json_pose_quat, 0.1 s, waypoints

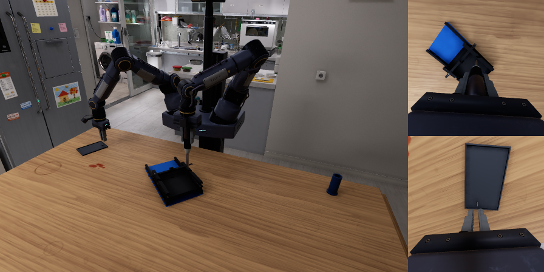R 356 -500 48, 0 1 -100, -25 -97 -1, 11. L 471 105 233, 0 0 -100, 1 100 0, 32. Base. Camera 1300 501 723, -83 -32 -46, -37 93 3
{"right": {"position": [0.356, -0.500, 0.048], "rotation": [0.003, -0.992, 0.125, 0.000], "gripper": 0.011}, "left": {"position": [0.471, 0.105, 0.233], "rotation": [0.002, 0.004, 1.000, -0.001], "gripper": 0.032}, "base": [0.000, 0.000, 0.000]}

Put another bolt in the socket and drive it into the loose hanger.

{"right": {"position": [0.356, -0.501, 0.040], "rotation": [0.002, -0.992, 0.123, -0.001]}, "left": {"position": [0.471, 0.105, 0.234], "rotation": [-0.001, 0.008, 1.000, -0.001], "gripper": 0.022}, "base": [0.000, 0.000, -0.001]}
